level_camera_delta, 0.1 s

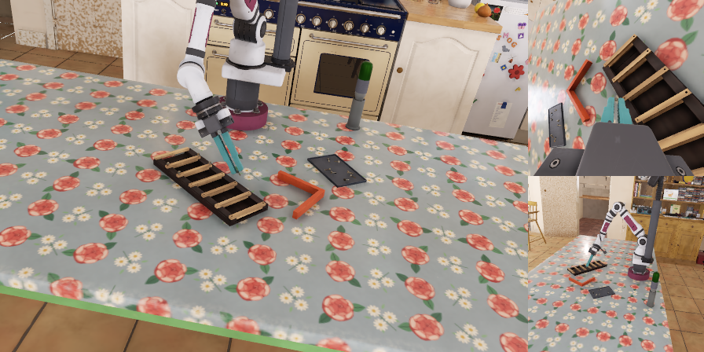R 3 586 1004, 52 79 -34, -85 53 -7, 6. Camera 644, 6 51 86, 99 -12 0

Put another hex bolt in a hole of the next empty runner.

R458498488480475519499
